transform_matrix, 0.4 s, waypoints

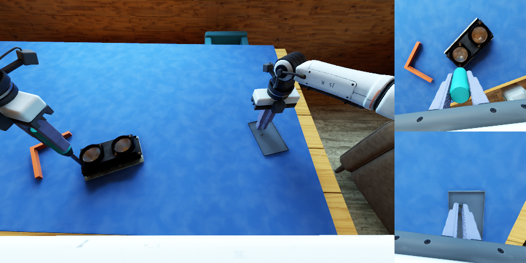R 555 -240 33, 0 1 -100, 9 -100 -1, 10. L 386 354 190, 0 -1 -100, -28 -96 1, 33. Base. Head 0 56. Camera 140 -1 605, 56 0 -83, 0 -100 0
right matrix: 0.996 0.092 0.004 0.555 0.092 -0.996 0.006 -0.240 0.004 -0.005 -1.000 0.033; gripper: 0.010
left matrix: 0.960 -0.280 0.002 0.386 -0.280 -0.960 -0.006 0.354 0.004 0.005 -1.000 0.190; gripper: 0.033
base: 0.000 0.000 0.000
head: -0.002 0.977

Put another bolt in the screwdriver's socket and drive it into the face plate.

right matrix: 0.759 -0.650 0.007 0.557 -0.651 -0.759 0.003 -0.236 0.003 -0.007 -1.000 0.034
left matrix: 0.960 -0.280 -0.010 0.385 -0.280 -0.960 -0.004 0.355 -0.008 0.006 -1.000 0.185; gripper: 0.000
